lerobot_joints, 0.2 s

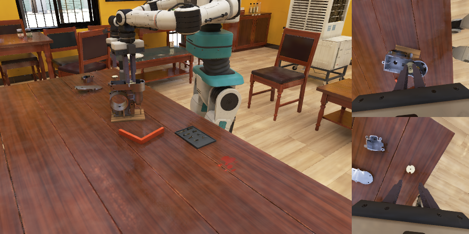R joints 74 57 -88 87 -98 78 81, 490 -360 97, 0 0 -100, -78 -63 0, 56. L joints 83 43 -88 99 -96 89 -17, 471 202 175, 0 1 -100, -95 -30 0, 16. Torso joints 409. Base. Camera 567 1350 553, -23 -87 -44, -97 25 1
{"right_j1.pos": 73.8, "right_j2.pos": 57.2, "right_j3.pos": -88.1, "right_j4.pos": 86.8, "right_j5.pos": -98.0, "right_j6.pos": 77.8, "right_j7.pos": 81.3, "right_grip.pos": 44, "left_j1.pos": 83.1, "left_j2.pos": 43.1, "left_j3.pos": -87.9, "left_j4.pos": 99.4, "left_j5.pos": -95.8, "left_j6.pos": 88.7, "left_j7.pos": -16.6, "left_grip.pos": 13, "t1.pos": 408.6, "forward.pos": 0.0, "left.pos": 0.0, "turn_left.pos": 0.0}

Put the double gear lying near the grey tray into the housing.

{"right_j1.pos": 74.6, "right_j2.pos": 57.5, "right_j3.pos": -87.8, "right_j4.pos": 87.3, "right_j5.pos": -97.6, "right_j6.pos": 78.8, "right_j7.pos": 81.3, "right_grip.pos": 44, "left_j1.pos": 86.2, "left_j2.pos": 43.3, "left_j3.pos": -90.5, "left_j4.pos": 100.1, "left_j5.pos": -93.8, "left_j6.pos": 87.9, "left_j7.pos": -41.6, "left_grip.pos": 5, "t1.pos": 399.5, "forward.pos": 0.0, "left.pos": 0.1, "turn_left.pos": 0.0}
